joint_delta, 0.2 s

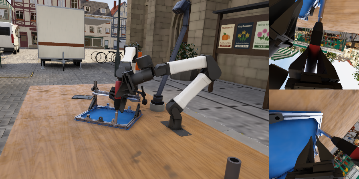R joints 60 27 91 27 98 82, 304 158 70, 41 41 -82, 30 79 54, 13. L joints 19 -42 145 9 90 -1, 348 201 168, 87 -31 -39, 34 94 2, 31. Camera 655 1112 408, -39 -90 -21, -92 39 5

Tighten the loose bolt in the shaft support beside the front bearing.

L500502498501500500490
